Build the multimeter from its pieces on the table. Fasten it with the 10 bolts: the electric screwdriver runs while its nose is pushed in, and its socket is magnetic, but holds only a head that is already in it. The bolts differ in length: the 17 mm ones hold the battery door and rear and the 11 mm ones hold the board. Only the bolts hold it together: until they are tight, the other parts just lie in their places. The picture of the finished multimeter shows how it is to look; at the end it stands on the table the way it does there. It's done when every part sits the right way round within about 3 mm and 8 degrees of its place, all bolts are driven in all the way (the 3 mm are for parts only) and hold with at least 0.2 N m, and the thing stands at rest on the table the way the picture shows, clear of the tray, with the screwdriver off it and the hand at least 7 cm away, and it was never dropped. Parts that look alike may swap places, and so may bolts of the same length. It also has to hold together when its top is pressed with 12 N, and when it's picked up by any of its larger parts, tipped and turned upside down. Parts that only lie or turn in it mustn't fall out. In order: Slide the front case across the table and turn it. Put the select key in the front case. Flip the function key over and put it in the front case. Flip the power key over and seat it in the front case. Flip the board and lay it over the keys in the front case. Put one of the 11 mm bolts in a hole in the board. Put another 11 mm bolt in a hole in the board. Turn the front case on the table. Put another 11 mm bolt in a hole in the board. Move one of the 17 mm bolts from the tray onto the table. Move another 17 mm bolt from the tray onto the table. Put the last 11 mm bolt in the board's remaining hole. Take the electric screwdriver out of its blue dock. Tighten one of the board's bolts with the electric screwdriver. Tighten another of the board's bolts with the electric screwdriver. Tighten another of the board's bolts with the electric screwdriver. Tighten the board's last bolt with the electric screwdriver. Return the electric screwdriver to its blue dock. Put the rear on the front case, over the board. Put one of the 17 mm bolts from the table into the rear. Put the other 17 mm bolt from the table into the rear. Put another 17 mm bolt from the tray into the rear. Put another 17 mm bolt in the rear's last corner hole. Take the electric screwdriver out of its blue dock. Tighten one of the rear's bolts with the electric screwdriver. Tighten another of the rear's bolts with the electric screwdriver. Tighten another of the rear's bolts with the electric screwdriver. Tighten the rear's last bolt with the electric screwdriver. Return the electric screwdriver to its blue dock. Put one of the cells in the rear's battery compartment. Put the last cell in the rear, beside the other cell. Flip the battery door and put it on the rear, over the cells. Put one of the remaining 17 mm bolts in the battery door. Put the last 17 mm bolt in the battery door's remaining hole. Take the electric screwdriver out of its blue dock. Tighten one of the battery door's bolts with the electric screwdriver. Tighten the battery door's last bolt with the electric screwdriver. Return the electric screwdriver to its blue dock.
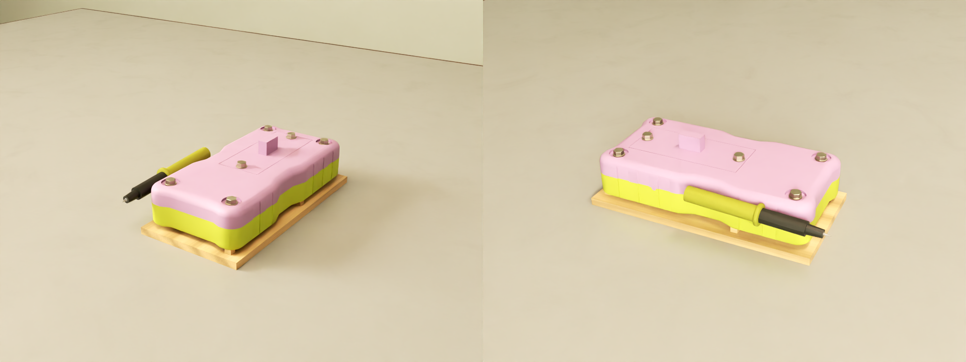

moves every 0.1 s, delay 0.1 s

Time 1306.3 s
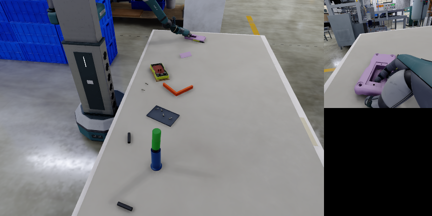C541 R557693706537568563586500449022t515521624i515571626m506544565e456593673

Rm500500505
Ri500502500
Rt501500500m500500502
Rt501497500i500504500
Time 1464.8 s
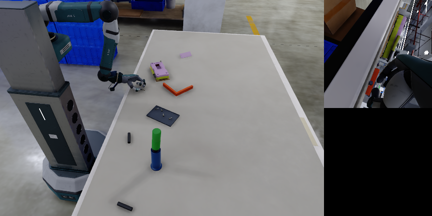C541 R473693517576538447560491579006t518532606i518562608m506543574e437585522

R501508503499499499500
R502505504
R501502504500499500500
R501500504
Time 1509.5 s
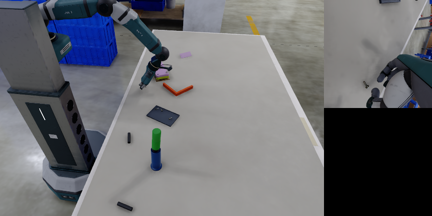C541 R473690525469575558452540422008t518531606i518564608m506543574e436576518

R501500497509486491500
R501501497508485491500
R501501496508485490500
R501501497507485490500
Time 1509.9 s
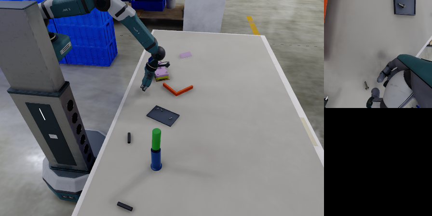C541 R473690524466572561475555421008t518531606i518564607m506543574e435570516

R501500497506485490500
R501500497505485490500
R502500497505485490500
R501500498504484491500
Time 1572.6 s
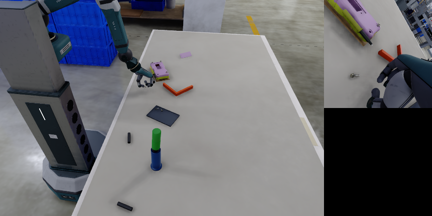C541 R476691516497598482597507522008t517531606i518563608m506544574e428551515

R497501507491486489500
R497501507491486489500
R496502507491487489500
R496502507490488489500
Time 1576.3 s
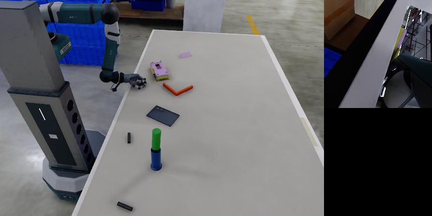C541 R474696526580536452554491584000t516535607i519556609m506544574e436589528

R500502500t501500498i500498497m500500499
Rt502502498i501496497m500500497
hold
Rt502503499m500500497
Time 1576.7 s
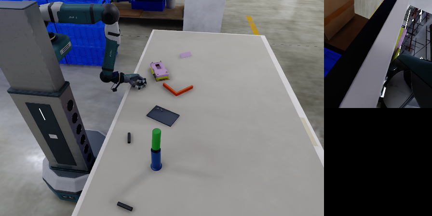C541 R475696526580536453554490584000t516535606i519555608m507544572e436590528

Rt501503499m500500497
Ri500496498m500500497
Rm500500497
Rm500500497
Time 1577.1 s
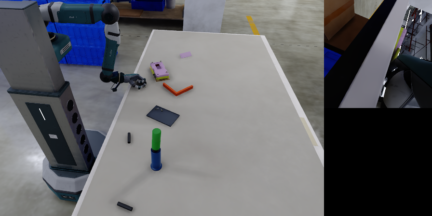C541 R475696526580536453554490584000t517535606i519555608m507544569e436590528

Ri501496498m500500497
Rm500500497
hold
Rm500501498
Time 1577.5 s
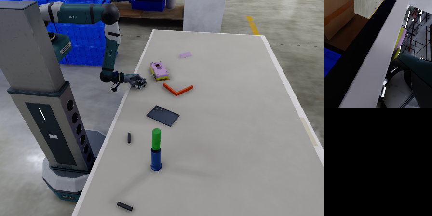C541 R475696526581536453554490584000t516535606i519555608m507544565e436590528

hold
hold
R499499500
R499490500t501502500m500500501
R500484500501501502500i500497499m500499502
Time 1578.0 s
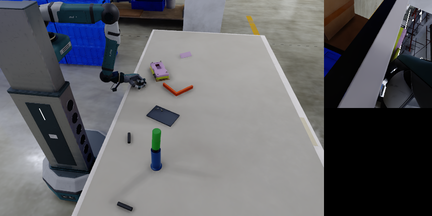C541 R474696526580536453554491584000t517535606i519554608m507545563e436589528

R500484499507502505500
R500489499512504508500m500500502
R501493500514506510500m500500502
R501495500515506511500t500502499
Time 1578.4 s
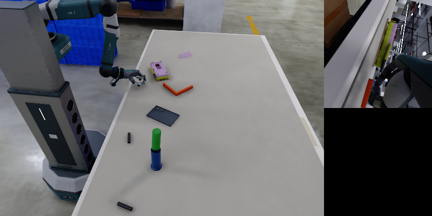C541 R474690526576545454557487581000t517536606i519553607m507544565e436580528

R500496499515507511500i500498500
R500496499515508510500m500500501
R500501500498499498500
R500502501t500501500i500499499
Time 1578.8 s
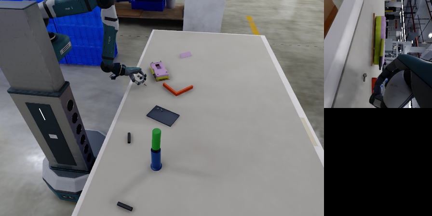C541 R474689526564565459567479571000t517538605i519551607m507544567e434571526

R499502501494497497500
hold
Ri500499500
Rt501501500
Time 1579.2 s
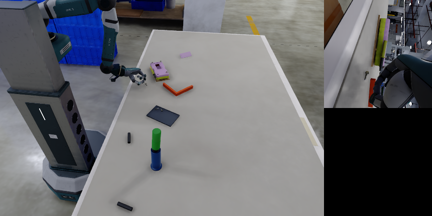C541 R474690526569559457563482575000t517538605i519551607m507544567e435573527

hold
hold
Rm500500501
Rt500501500
hold
hold
Ri500498499
hold
hold
Rt500502499
hold
hold
hold
Rt500501500
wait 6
R501499500501500500500
R501494499503502503500t501499500i500502500m500500502
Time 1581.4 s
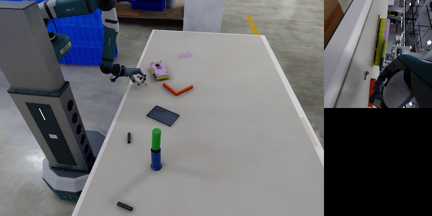C541 R474690527569559457563482575000t517538606i519550607m507544568e435573527

R501490497505503506500t500496501i499508500m500499504
R501492495508506509500t500494501i499511501m499500505
R502497494510508512500i499509501m499499503
R503500493510509513500t500497500m500500502
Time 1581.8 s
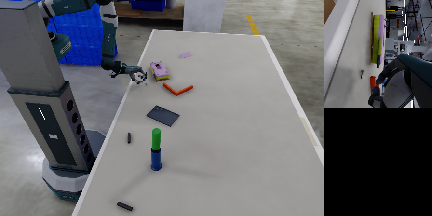C541 R474687526562566458568482571000t518535607i519557607m507543572e434567526

R503501493510509513500
R502501493510510513500
R503500493511510513500
R503501494510511513500
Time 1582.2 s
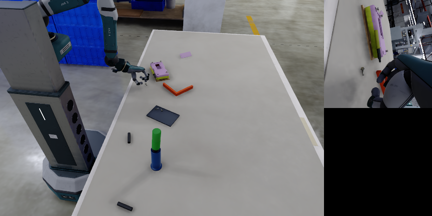C541 R474689522540584463581486557006t518532607i518562608m507543574e431559523

R502501493510511513500
R503501493509512512500
R503501493509512512500
R503502493509512512500
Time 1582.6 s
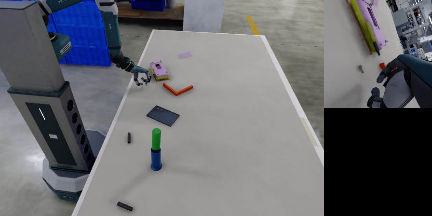C541 R475690520519594471591494542006t518532607i518562608m507543574e429553520

R503502493508512512500
R503502493508513512500
R502501493507513511500
R502501493506511510500
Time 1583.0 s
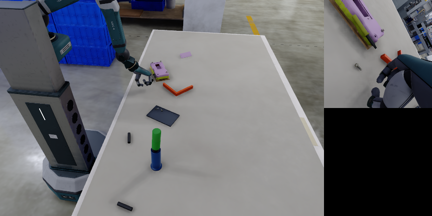C541 R475691518498598481597506524006t518532607i518562608m507543574e428551517

R501501495504509508500
R501501497503505504500
R500500499501502501500
hold
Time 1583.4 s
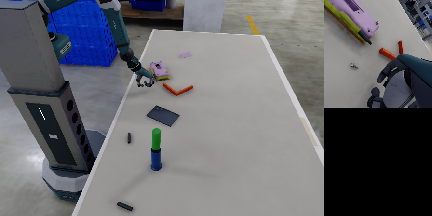C541 R475691516488599488598514514006t518532607i518562608m507543574e428551515

R500500500
hold
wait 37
R500498507500499498500t500501500i500499500
R501494520501498494500
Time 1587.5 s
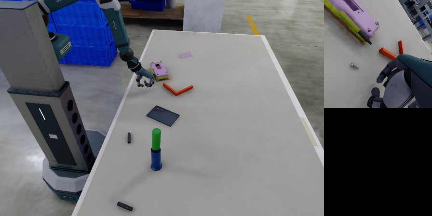C541 R475691516488599488598514514006t518532607i518562608m507543574e428551515

R502491529502497491500t500502499i500498499
R502491530503498491500t500504498i500496498m500500499
R501494523503498493500t501506497i501494497m500500497
R500497512t501505498m500500497
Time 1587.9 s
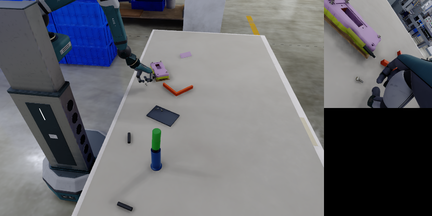C541 R476689524497599489598505518004t518533606i518561608m507543574e427549521

Rt500498502i500502502m500500502
Rm500500502
R500500501t499496502m500500502
Rm500501501
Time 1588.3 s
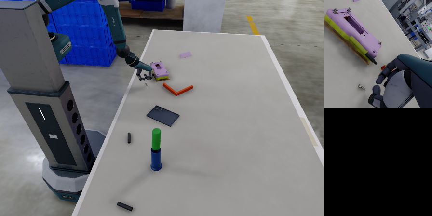C541 R476687529502600491598500519000t518536606i519559608m507543573e427549523

hold
hold
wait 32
R500501500501501500500t500499500i499501500
R501505501503504500500
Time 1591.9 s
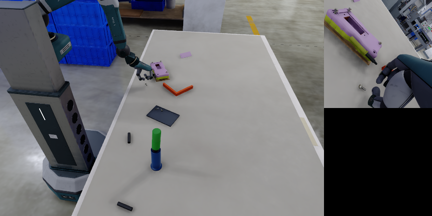C541 R476688529502600491598500519003t518534607i519560608m507544574e427549523

R501510503506508499500t500498500i499502500
R501515504509511499500
R500517504509511499500
R500517503507508499500t500499500
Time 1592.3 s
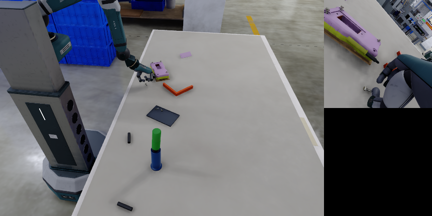C541 R477692531502600501600498507006t518532606i518562608m507544574e429553523

R500516502504505499500
R500510500
R499504500
hold
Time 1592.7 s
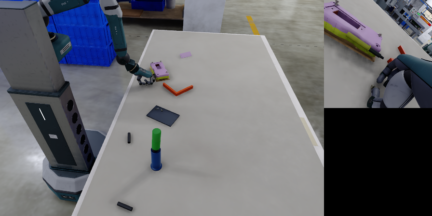C541 R477697531503600506600497500006t518532606i518562608m507544574e431559523

hold
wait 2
R500500499
hold
hold
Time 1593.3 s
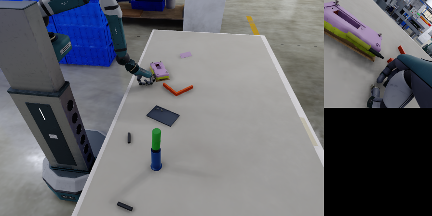C541 R477698531503600506600497500007t518532606i518562608m507544574e431559523

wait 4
R500502500
R500503500
hold
hold
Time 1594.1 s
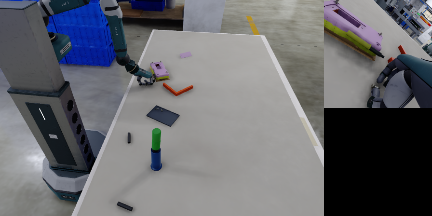C541 R477698531503600506600497500007t518532606i518562608m507544574e432560523

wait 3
Rt500501500i500498500
Rt500505500i501494500
hold
Ri501494500
Ri501494500
